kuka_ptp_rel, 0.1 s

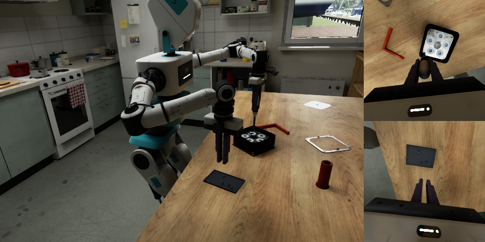R joints 64 70 -52 105 -95 105 -43, 422 -392 162, 0 0 -100, 96 -26 0, 12. L joints 103 27 -97 89 102 -90 47, 484 110 192, -1 0 -100, -26 -97 0, 29. Torso joints 322. Base. Camera 588 -1168 650, -35 85 -39, 93 36 -5

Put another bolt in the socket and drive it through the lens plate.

L: PTP_REL {A1 -0.02, A2 0.08, A3 -0.01, A4 0.06, A5 -0.02, A6 0.01, A7 -0.02}
L: GRIP(0.3)
